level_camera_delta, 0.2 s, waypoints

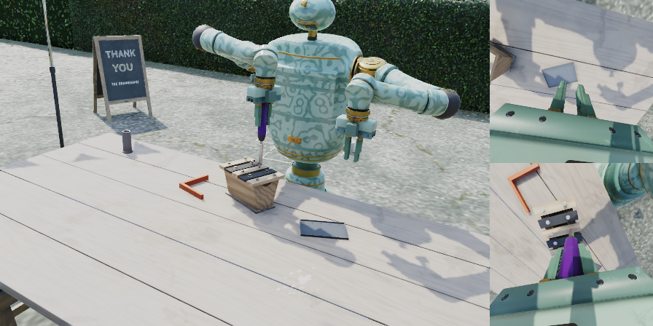R 76 404 1375, 0 100 0, 81 0 59, 28. L 347 454 1207, 1 100 0, 85 0 -53, 20. Base. Camera 692, 2 38 93, 100 -4 0

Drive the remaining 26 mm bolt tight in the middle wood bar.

R499502499500500500472 L500500500500500500501
